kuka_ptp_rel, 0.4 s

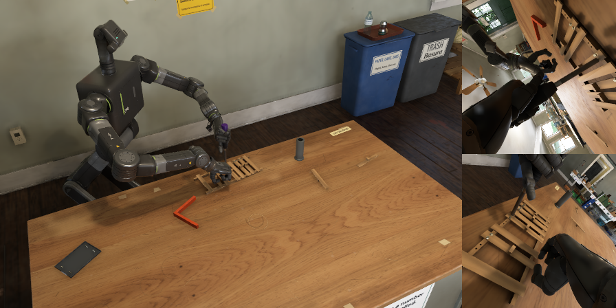R joints 75 41 -91 86 77 -40 -1, 547 -134 802, -1 0 -100, 68 74 0, 3, tips 18 34 106, 18 60 107, 6 43 75, -10 40 66, -21 39 59. L joints 51 35 -63 103 -147 25 122, 575 15 927, 95 -16 -28, 19 98 7, 0, tips 64 -97 79, 21 -30 72, 5 -27 62, -11 -25 57, -29 -45 74. Torso joints 277. Base. Camera 1017 -1468 2001, -24 77 -59, 96 27 -5

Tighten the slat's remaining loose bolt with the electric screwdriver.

R: PTP_REL {A1 -0.01, A2 -0.11, A3 0.02, A4 -0.24, A5 0.18, A6 -0.02, A7 -0.21}
R: GRIP(3.4)
L: PTP_REL {A1 -0.52, A2 -0.74, A3 -0.49, A4 -2.21, A5 0.18, A6 -1.78, A7 -1.09}
